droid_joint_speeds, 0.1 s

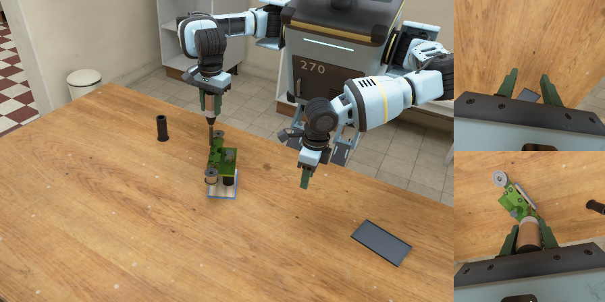R joints 115 36 -78 88 -88 103 -128, 543 -207 289, -1 0 -100, 0 -100 0, 37. L joints 128 22 -117 83 -73 71 -29, 557 127 182, -1 0 -100, -99 -10 1, 44. Torso joints 436. Base. Camera 1327 321 861, -68 -40 -61, -53 85 3

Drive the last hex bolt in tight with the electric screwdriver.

[0.00, 0.02, -0.08, 0.05, 0.03, -0.06, 0.04, 0.76, -0.05, -0.01, -0.01, -0.02, -0.01, -0.02, -0.01, 0.60, 0.011, 0.000, 0.000, 0.00]
